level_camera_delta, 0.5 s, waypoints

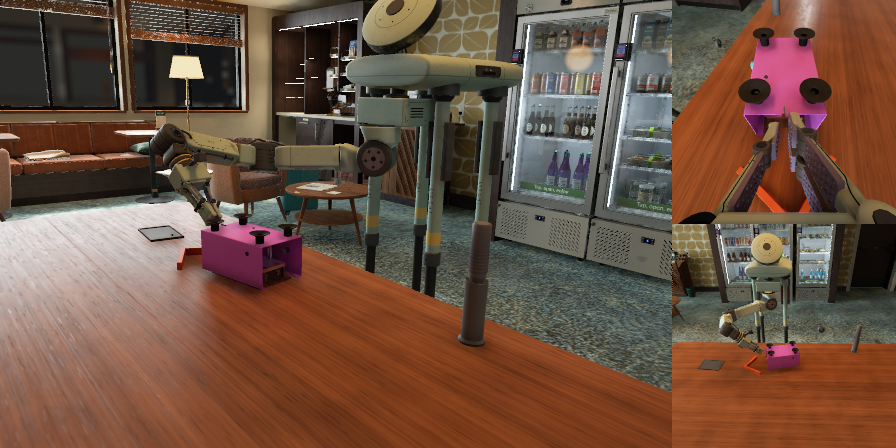R -297 295 1272, 56 68 -47, -65 0 -76, 11. Base. Camera 419, 1 24 97, 100 -2 0

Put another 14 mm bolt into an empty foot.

R498520502453499443500 B500500500
